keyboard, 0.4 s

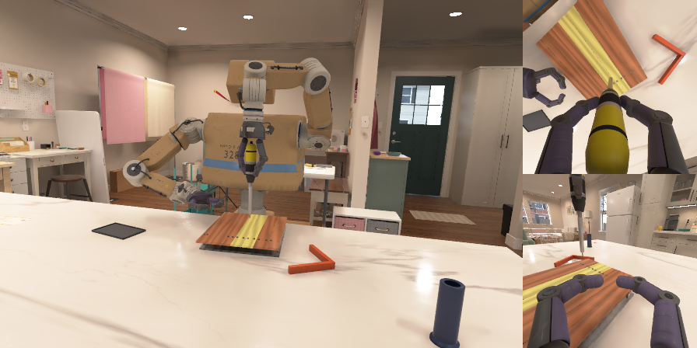R -154 274 1000, 52 2 -86, -86 0 -52, 16, tips 0 -17 130, 0 16 130. L -27 139 934, -1 100 0, 74 1 -67, 25, tips 0 21 146, 0 -21 146. Base. Camera 378, 1 16 99, 100 -4 0

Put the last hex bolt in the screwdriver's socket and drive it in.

R> a19 w4 x1 L> d48 f16 s31 q13 j1 x15
